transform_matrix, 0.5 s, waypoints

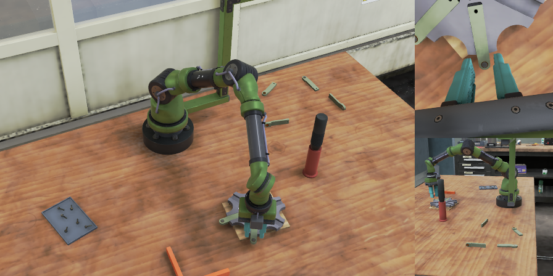R 501 37 53, -7 5 -100, 53 85 1, 29. Camera 1294 -541 1290, -65 35 -68, 45 89 3
matrix: -0.847 0.527 -0.071 0.501 0.524 0.850 0.054 0.037 0.089 0.009 -0.996 0.053; gripper: 0.029

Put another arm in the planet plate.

matrix: -0.998 -0.030 -0.051 0.376 -0.032 0.999 0.043 0.125 0.050 0.044 -0.998 0.090
